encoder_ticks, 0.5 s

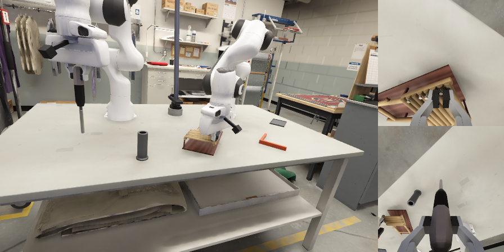R joints -23 0 7 122 0 58 -159, 577 -508 308, 0 0 -100, -61 -79 0, 27. L joints 9 40 28 105 -28 41 -101, 586 -3 79, 0 1 -100, 46 -89 -1, 5. Camera 1292 -425 406, -87 36 -33, 35 93 10
1784,2050,2129,3436,2047,2707,240,27,2145,2507,2364,3246,1733,2517,901,5

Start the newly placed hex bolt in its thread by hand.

1784,2049,2129,3435,2047,2709,240,0,2034,2559,2491,3239,1594,2554,236,6
